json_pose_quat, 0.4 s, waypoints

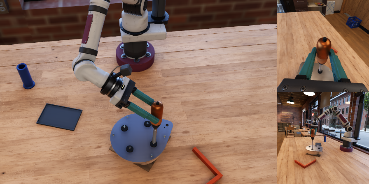R 477 7 234, 37 79 -49, 91 -42 1, 35. Camera 985 -111 954, -64 8 -77, 12 99 0
{"arm": {"position": [0.477, 0.007, 0.234], "rotation": [0.267, -0.728, -0.466, -0.426], "gripper": 0.035}}

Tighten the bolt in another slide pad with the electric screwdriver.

{"arm": {"position": [0.477, 0.006, 0.232], "rotation": [0.267, -0.728, -0.465, -0.427], "gripper": 0.025}}
